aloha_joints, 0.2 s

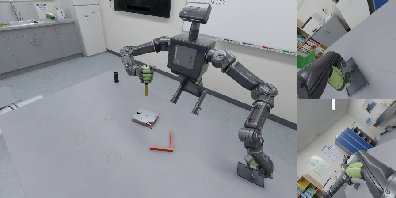R joints 77 37 -80 95 13 23 157, 485 57 392, -44 89 13, 89 42 16, 0, tips 36 65 102, 20 35 73, 5 33 72, -9 30 67, -21 29 64. L joints 44 70 -56 74 41 -83 103, 427 635 32, 0 1 -100, 9 -100 -1, 10, tips 17 -29 106, 17 -65 108, 6 -43 74, -10 -40 66, -21 -39 59. Torso joints 382. Base. Camera 993 422 714, -60 -50 -63, -65 76 2
[0.772, 1.223, -0.983, 1.300, 0.712, -1.449, 1.804, 0.10, 0.017, -0.029, 0.106, 0.017, -0.065, 0.108, 0.006, -0.043, 0.074, -0.010, -0.040, 0.066, -0.021, -0.039, 0.059, 1.344, 0.642, -1.394, 1.661, 0.223, 0.410, 2.739, 0.00, 0.036, 0.065, 0.102, 0.020, 0.035, 0.073, 0.005, 0.033, 0.072, -0.009, 0.030, 0.067, -0.021, 0.029, 0.064, 0.382, 0.000, 0.000, 0.000]

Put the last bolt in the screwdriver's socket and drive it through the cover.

[0.764, 1.185, -0.987, 1.246, 0.695, -1.452, 1.832, 0.10, 0.017, -0.030, 0.106, 0.017, -0.065, 0.108, 0.006, -0.044, 0.074, -0.010, -0.040, 0.066, -0.021, -0.039, 0.059, 1.350, 0.644, -1.398, 1.662, 0.221, 0.409, 2.741, 0.00, 0.034, 0.074, 0.097, 0.021, 0.042, 0.052, 0.005, 0.042, 0.055, -0.009, 0.043, 0.051, -0.022, 0.039, 0.048, 0.382, 0.000, 0.000, 0.000]
